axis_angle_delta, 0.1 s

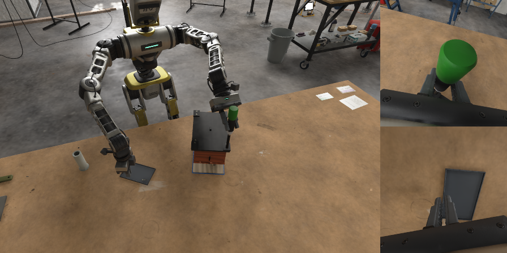R 579 -342 62, 1 0 -100, -88 48 0, 8. L 761 64 332, 78 -14 -61, -17 -98 0, 29. Base. Camera 1238 -380 960, -62 34 -71, 48 88 0

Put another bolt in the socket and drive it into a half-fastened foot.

right position: 0.0 0.0 0.0; gripper: 0.9
left position: 0.1 0.0 -0.5; rotation: -0.44 0.85 -0.29 0.2; gripper: 0.0
base: 0.0 0.0 0.0
